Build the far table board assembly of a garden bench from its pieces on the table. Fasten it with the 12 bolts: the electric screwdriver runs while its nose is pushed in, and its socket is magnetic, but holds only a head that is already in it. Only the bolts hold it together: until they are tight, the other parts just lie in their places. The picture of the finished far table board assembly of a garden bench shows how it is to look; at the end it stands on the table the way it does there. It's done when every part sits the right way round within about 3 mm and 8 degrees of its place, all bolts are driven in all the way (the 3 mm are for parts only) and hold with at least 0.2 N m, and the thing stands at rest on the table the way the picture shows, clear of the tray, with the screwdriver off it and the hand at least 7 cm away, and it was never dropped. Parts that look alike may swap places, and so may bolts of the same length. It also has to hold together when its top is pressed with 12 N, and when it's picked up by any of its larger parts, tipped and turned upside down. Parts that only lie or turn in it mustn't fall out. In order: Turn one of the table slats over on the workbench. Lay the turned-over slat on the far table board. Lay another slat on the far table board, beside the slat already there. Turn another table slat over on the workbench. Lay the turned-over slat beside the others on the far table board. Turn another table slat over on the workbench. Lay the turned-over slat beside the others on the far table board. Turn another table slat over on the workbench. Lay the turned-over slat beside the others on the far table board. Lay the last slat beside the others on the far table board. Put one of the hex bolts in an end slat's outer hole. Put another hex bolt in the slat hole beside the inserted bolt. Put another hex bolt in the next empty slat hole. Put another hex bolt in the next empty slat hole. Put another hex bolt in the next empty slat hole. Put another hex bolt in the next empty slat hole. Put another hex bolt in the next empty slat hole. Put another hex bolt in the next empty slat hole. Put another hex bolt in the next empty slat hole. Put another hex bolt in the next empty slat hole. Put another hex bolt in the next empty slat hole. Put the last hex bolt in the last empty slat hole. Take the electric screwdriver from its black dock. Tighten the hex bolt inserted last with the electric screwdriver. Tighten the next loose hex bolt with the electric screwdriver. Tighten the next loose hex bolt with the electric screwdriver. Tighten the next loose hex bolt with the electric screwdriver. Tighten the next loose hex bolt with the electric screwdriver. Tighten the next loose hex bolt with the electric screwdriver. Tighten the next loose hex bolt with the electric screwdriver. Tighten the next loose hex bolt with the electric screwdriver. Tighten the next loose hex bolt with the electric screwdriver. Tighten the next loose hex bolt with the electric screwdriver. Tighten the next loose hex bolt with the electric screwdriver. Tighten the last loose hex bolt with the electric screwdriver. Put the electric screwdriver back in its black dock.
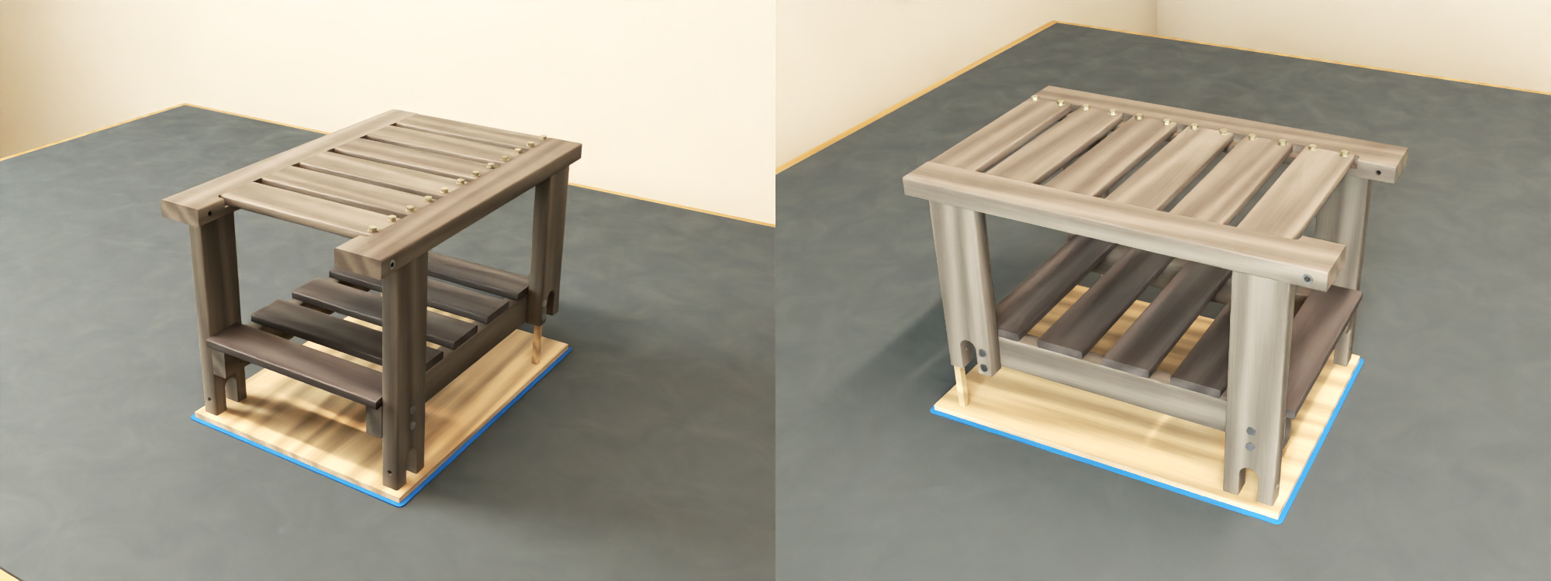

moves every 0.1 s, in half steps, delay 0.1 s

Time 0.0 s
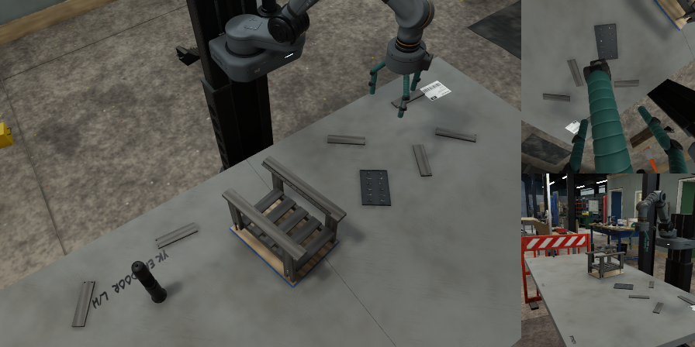C553 R586734488500600500415500448128e541640520

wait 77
R505500509500494500500
R512502524500486500460
R524514544500476500460
R535532563500466500460
R541546572500460500460
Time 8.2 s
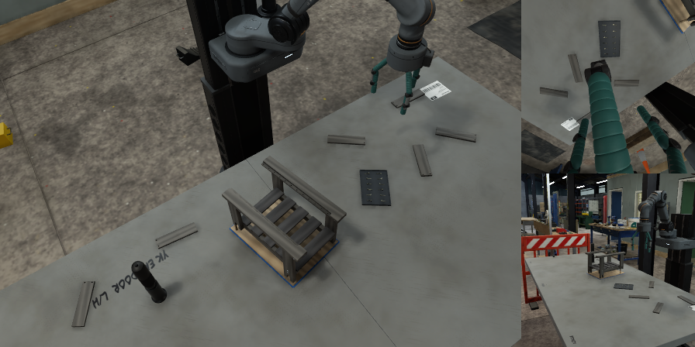C553 R590736495500600500423500437116e544640524

R540552576500458500461
R540554576500458500500
R540556576500458500500
R541554575501458498500
R541554575501458498500
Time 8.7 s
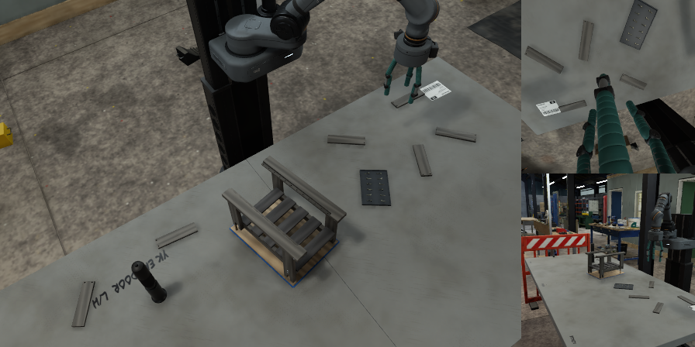C553 R600751515499600500453500412071e556646533

R540556576500458497500
R540556576500458497500
R540556576501458498500
R541554575501458498500
R543554576501458498500
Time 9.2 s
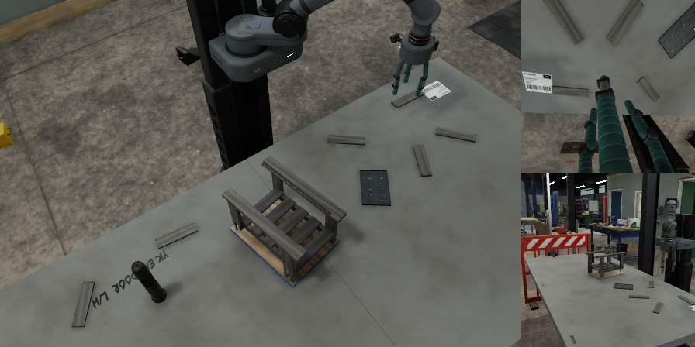C553 R611766536499600500491500400072e568656544

R543554576500458497500
R541556575500458497500
R539558573501458498500
R539560571501460498500
R537558567501462498500
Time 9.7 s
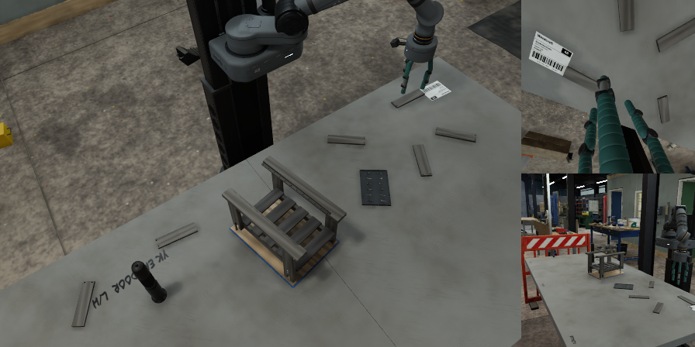C553 R622782556499600500530501405072e578672556

R531550552501470498500
R520542533500482497500
R510526513500492497500
R505510504
hold
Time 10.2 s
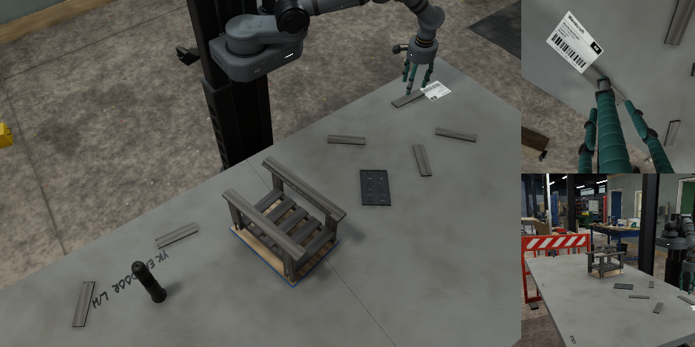C553 R628793566500600500548500412072e581683562

hold
R500498500
hold
R500500500
hold
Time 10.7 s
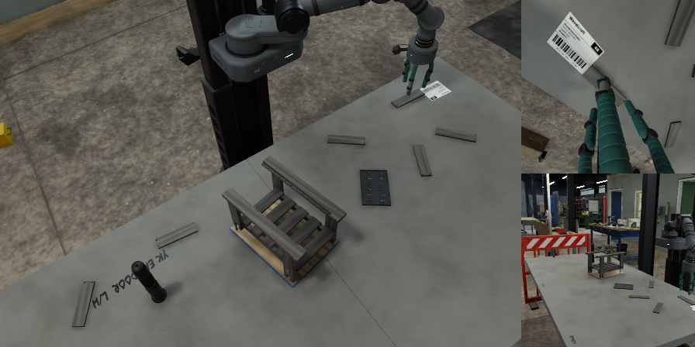C553 R628792566500600500548500412072e581682562

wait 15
R500500500500500500486
R489506494500510500500
R474514488500524500500
R456522479500538500500
R445528473500548500500
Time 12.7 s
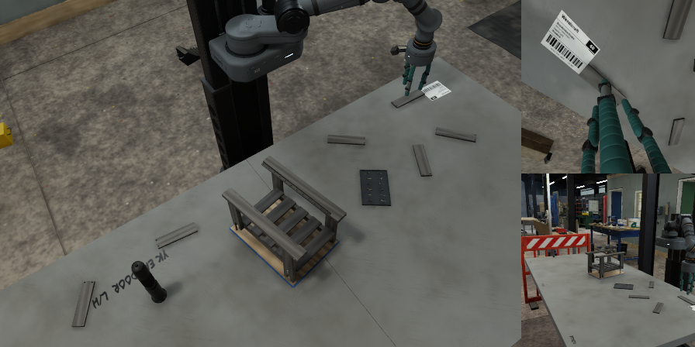C553 R624795564500600500537500407058e581680561

R442530473500552500500
R447532477500548500500
R462530483500534500500
R480530490502518501500
R494524495
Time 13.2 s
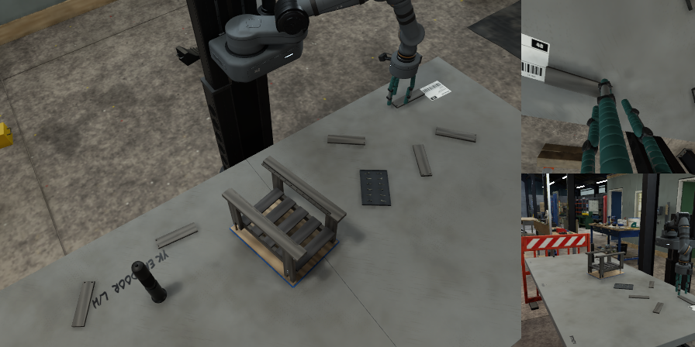C553 R611803558501600500499500400058e580679557

R500518497
R499514502499500502500
R499510502
R500508500
R501506498500500500485
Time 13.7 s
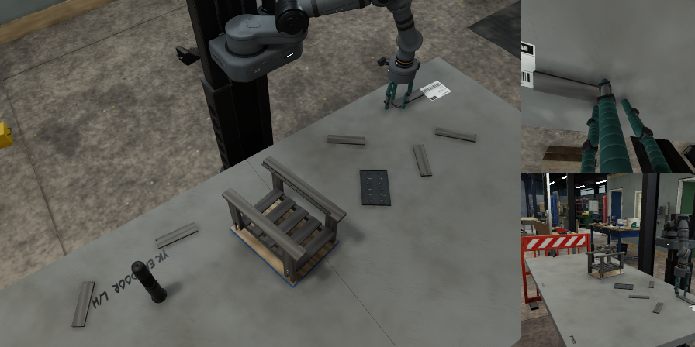C553 R611807558500600500497500400058e581683557

R500504500
hold
hold
hold
hold
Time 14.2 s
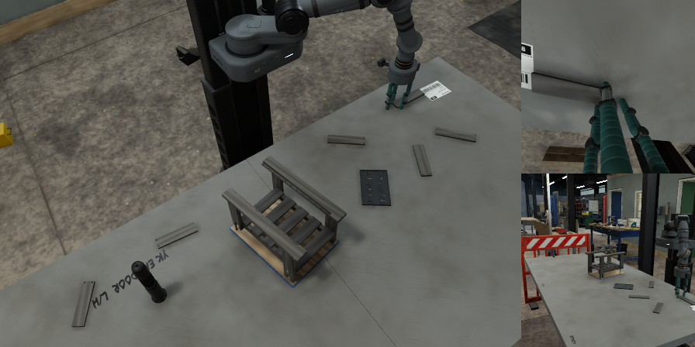C553 R611808558500600500497500400046e581683557

R500500500500500500496
hold
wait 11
R504494498500492500500
R512482491500478500500
R521476486500464500500
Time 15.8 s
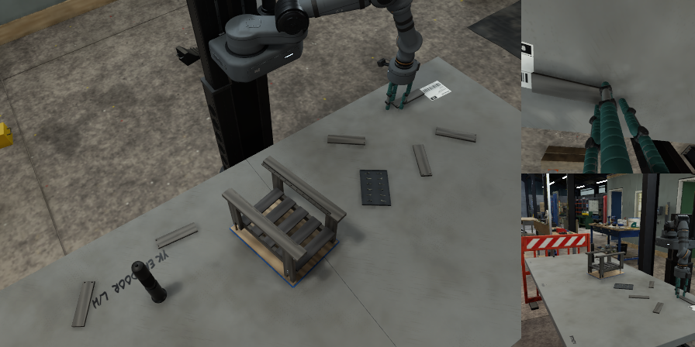C553 R612807558500600500502500400045e581682556

R527482481500452500500
R532480479494444505500
R537464481481436515500
R542446482463430522500
R545432484444428523500
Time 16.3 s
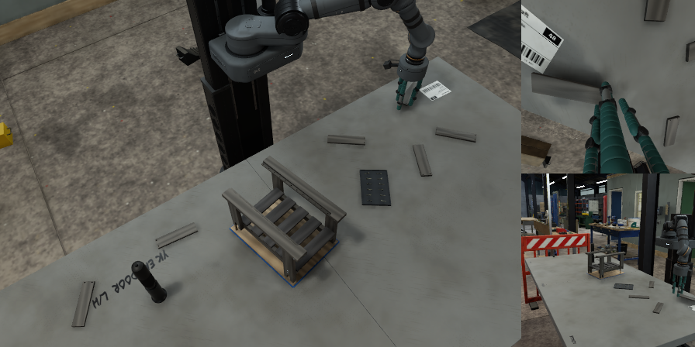C553 R620799553494599491550495414045e582686560

R545426484431426517500
R543424487421428510500
R540428488419432500500
R536436493418436492500
R532450494421442484500
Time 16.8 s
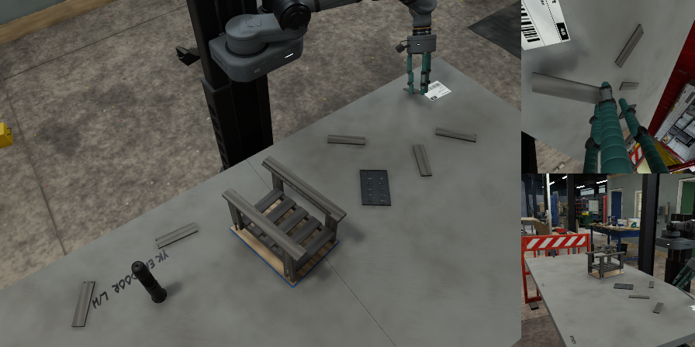C553 R631780548510572432591465476045e579691586

R528464496429448478500
R524482498441460475500
R518500499453478476500
R511512499466490482500
R503518502482496491500
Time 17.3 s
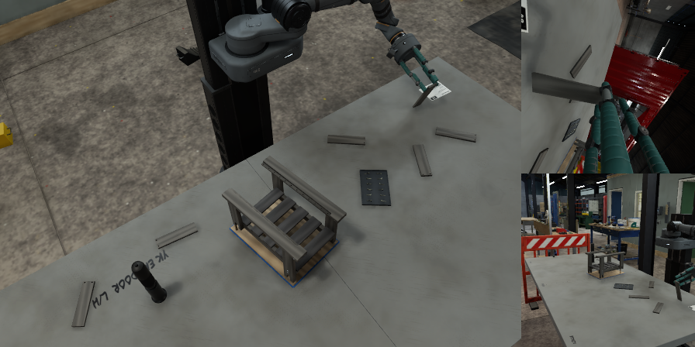C553 R637774547545523414582451530045e575710596

R498516506
R492508514
R487508523
R483508535505500504500
R481510541512500507500
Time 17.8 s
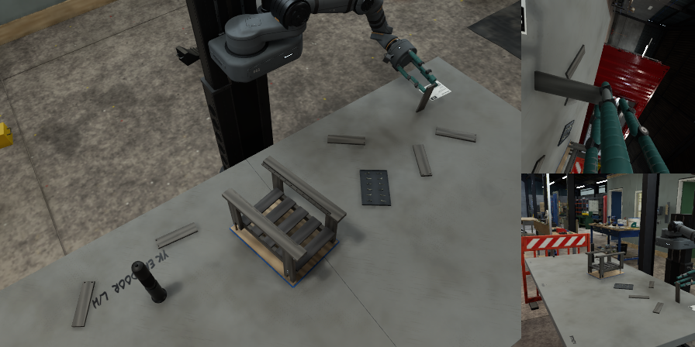C553 R635776550546516413580451534045e572714600

R479512544520500510500
R477516543526500515500
R476520544532500517500
R477526543535500520500
R479532540535502520500
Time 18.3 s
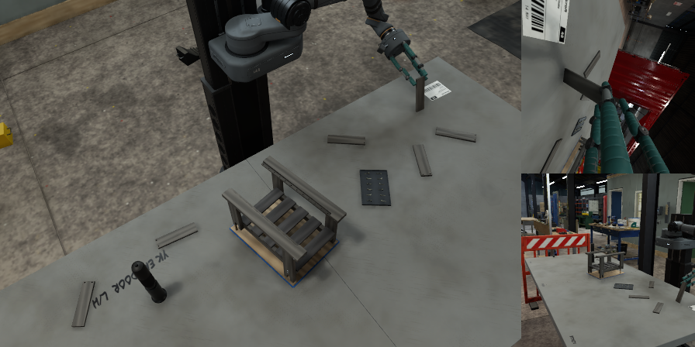C553 R629778562544539419585454524046e571698604

R481538538535502520500
R481546538537500518500e505458491
R483550532537500518500
R484552528538500519500
R487554520538500519500
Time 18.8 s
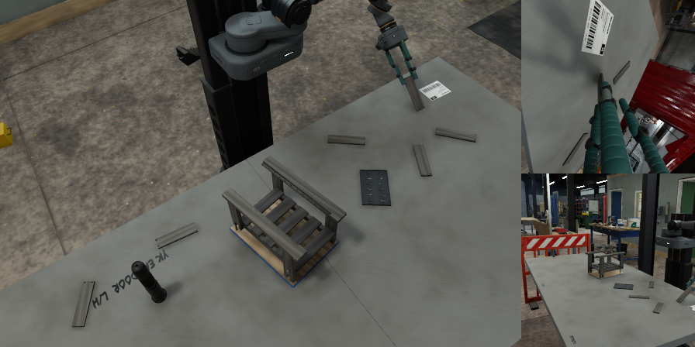C553 R624789572535568435592464511046e572689601

R491552515538500522500
R493548509537502521500
R497540508537502518500
R498532503533500516500
R500526500529500515500
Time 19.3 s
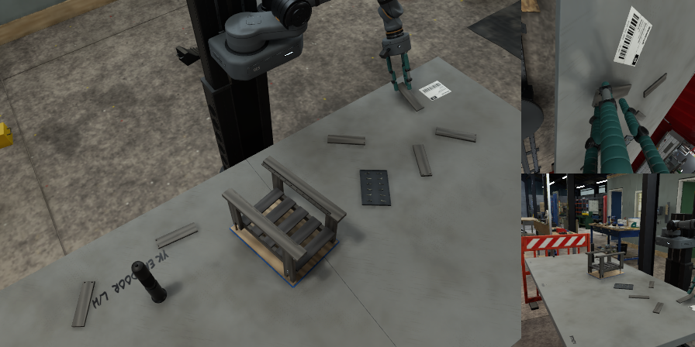C553 R622801575521589460598478502045e577687589

R500522500525500514500
R500518500520500510500
R500512500514500505500
R501508498510500503500
R501504498506500502500
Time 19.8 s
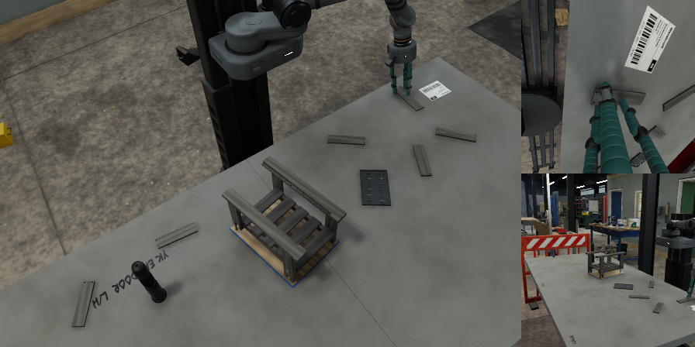C553 R622806575512597477599487499045e580687581

hold
hold
hold
hold
R500500500500500500515
R500500500500500500509
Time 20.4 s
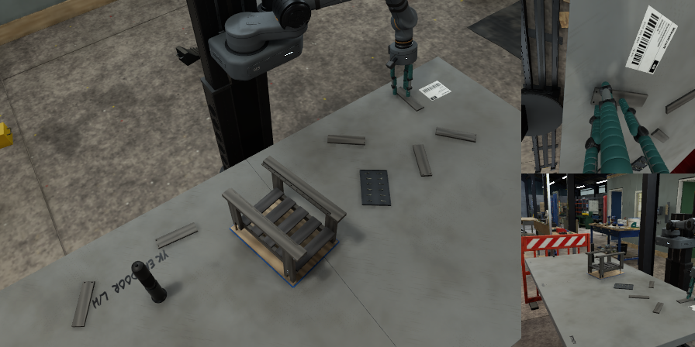C553 R623807575512597479599488499046e580688580

hold
hold
hold
hold
R500500500500500500504
R500494500
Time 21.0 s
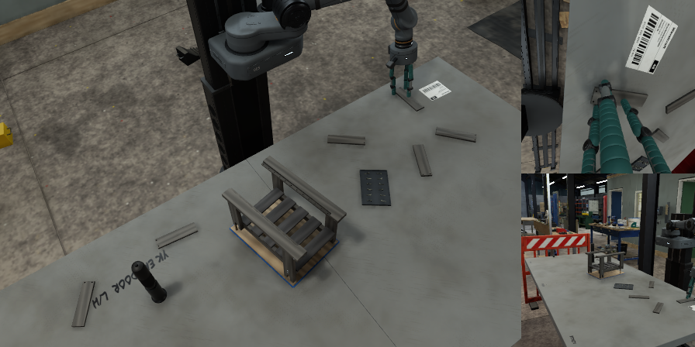C553 R623807575512597479599488499054e580688580

R500484500
R500478500501510498500
R500476497505524496500
R502478494509542495500
R502482491511556493513
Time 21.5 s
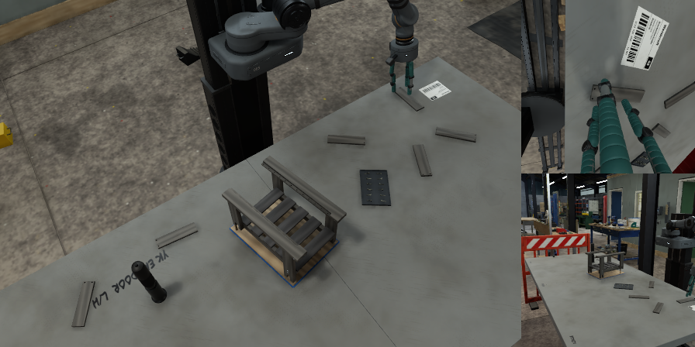C553 R623802575511597480598486486058e579683579

R502486491512566491500
R502488491513570490500
R502490491512570491500
R503492490512570491500
R503492492513570493500
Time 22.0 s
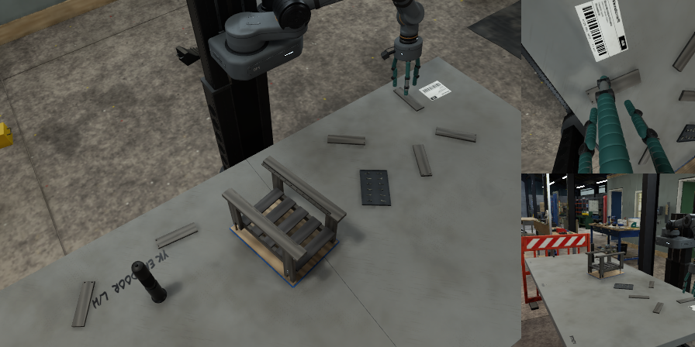C553 R623798572508598485570483430071e580680575

R502492491512570494500
R503492490511570496500
R502494491509570495500
R502494491508572496500
R502492491510572497500
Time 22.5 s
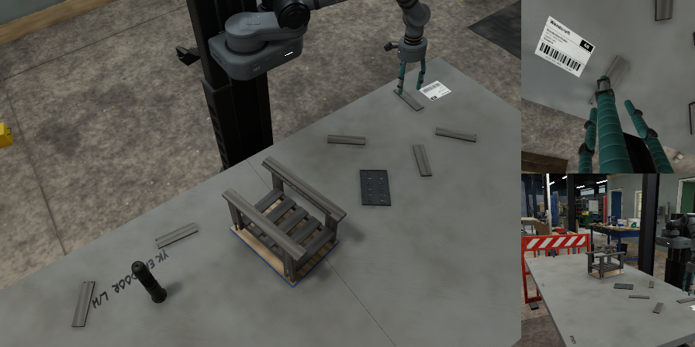C553 R624796570505599490510490401071e580679570

R505492491510570497500
R502492491510570497500
R502494491508570499500
R502494491507570501500
R502498491507570501500
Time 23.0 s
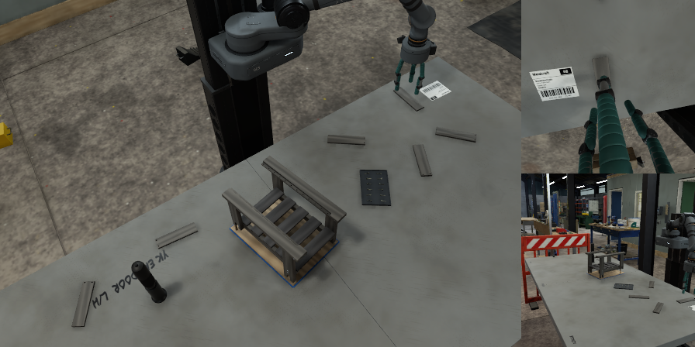C553 R624794567502600496446498416071e581679566

R503502492506568502500
R501510493504554501500
R501516496503536500500
R500512497502518501500
hold
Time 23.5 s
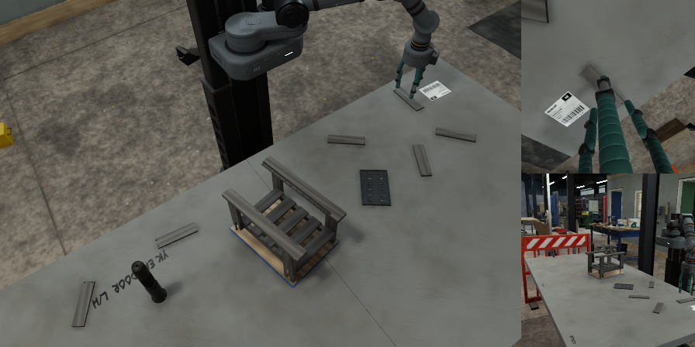C553 R625796566500600500412500452071e582682564

hold
R500500500
hold
hold
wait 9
R500510500
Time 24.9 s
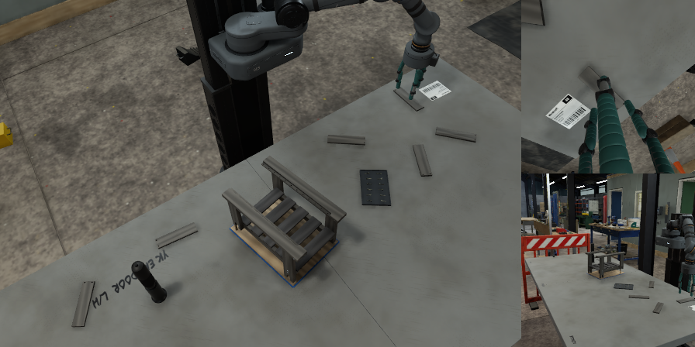C553 R625796566500600500412500452071e582682564

R501526498
R504536498
R504538498500498500500
R503532500
R501526498
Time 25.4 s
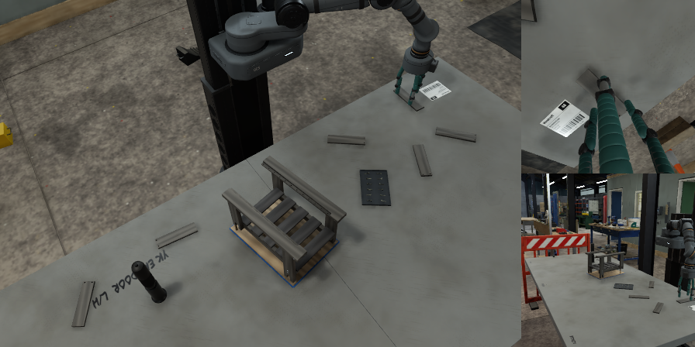C553 R625805565499600500413499451071e583690563

R500518500500500497500
R500512500
R502506501
hold
hold
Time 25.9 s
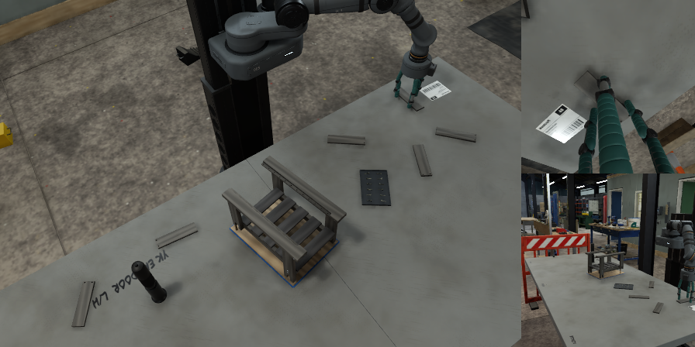C553 R625808565500600500413500451071e583692564

R500500500500500500475
hold
hold
hold
hold
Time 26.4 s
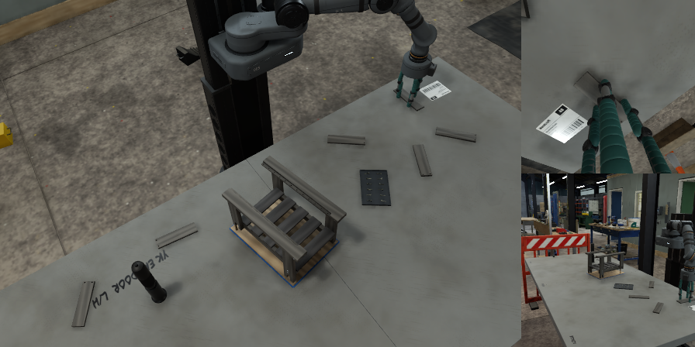C553 R625808565500600500413500451055e583692564

hold
hold
hold
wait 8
R496488495
R491472488500502500500
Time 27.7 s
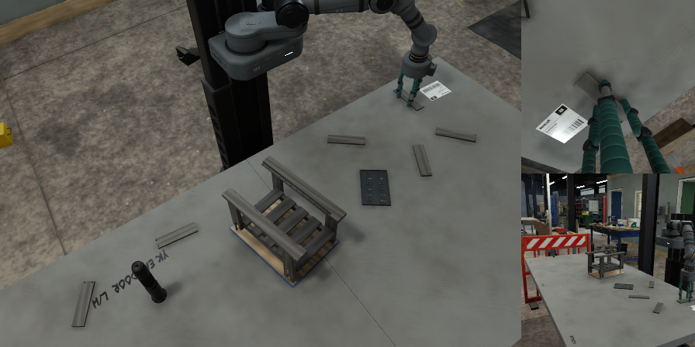C553 R625808565500600500413500451054e583691563

R484452472500508500500
R470440454500512503500
R460436437500516503500
R455438427500518503500
R452440425499518502500
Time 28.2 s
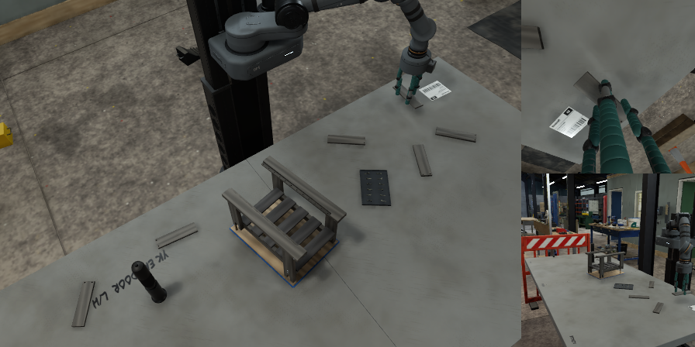C553 R618793554501600500408501460054e579673554

R452444425499518502500e467440457
R452446425499520504500
R452446425499520504500
R453446421498520503500
R453446421499518502500
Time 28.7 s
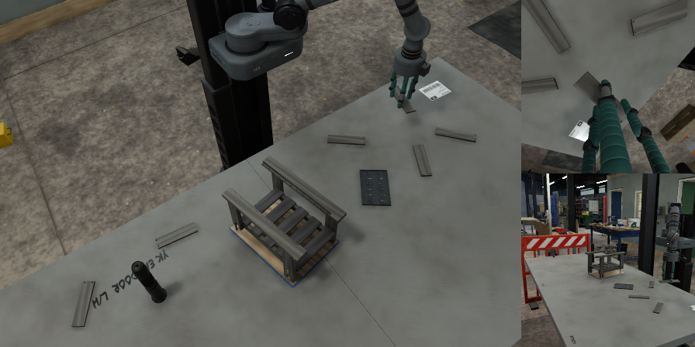C553 R606778534500600499403500477054e569657542

R453446423500518503500
R452446425500518503500
R452446425499520502500
R452446425499520502500
R452446425499518502500
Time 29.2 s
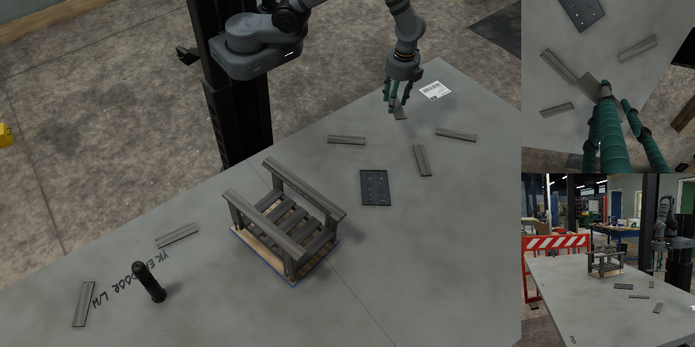C553 R593763513500600499400500494054e555645530

R450446424499518502500
R452448425500518503500
R455450427500518503500
R464460439499516502500
R473470456499512502500
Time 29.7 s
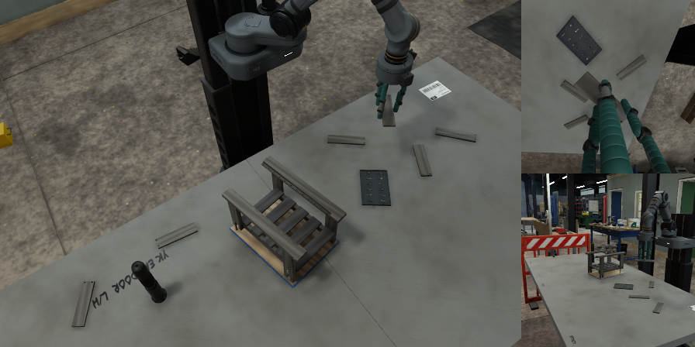C553 R580749493499600499401499511054e543639522

R486482476499506502500
R495494491
hold
hold
hold
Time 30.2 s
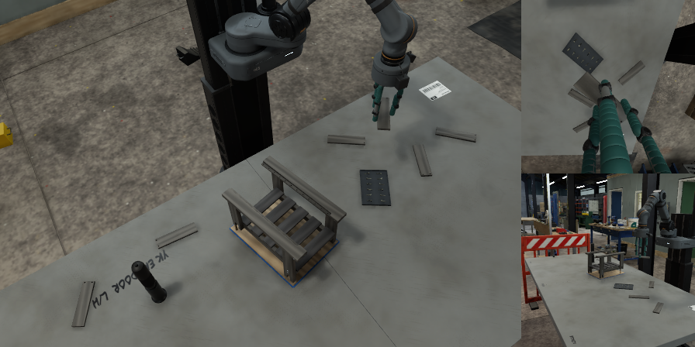C553 R577746489498600498401499515054e541638521

B500497500
B500486500
B500471500
B500457500
R492496494 B500452500
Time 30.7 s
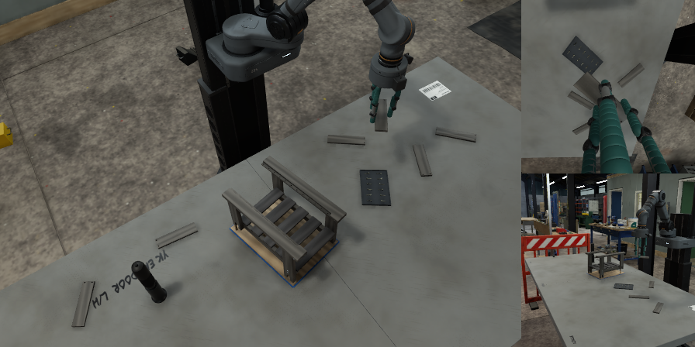C553 R571746485498600498401498515054e532638515

B500457500
B500470501
B500487501
hold
hold
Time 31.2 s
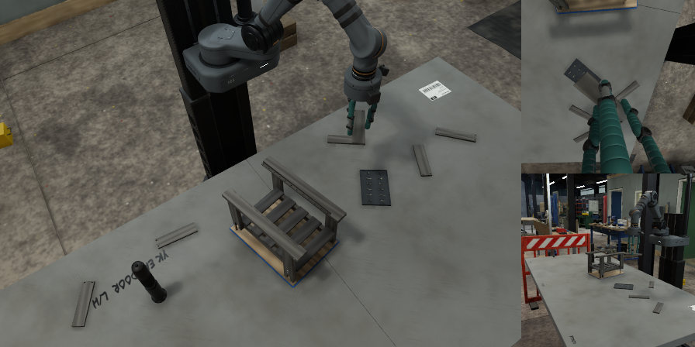C553 R556746476499600499401499515054e520638508

hold
hold
hold
hold
hold
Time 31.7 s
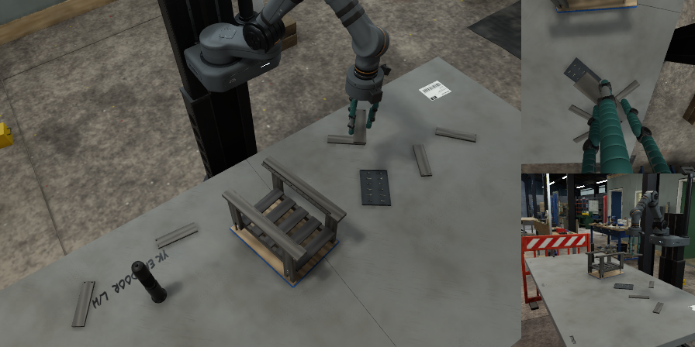C553 R557746476499600498401499515054e521638508

hold
hold
hold
R496500492500502500500
R484498475500506500500
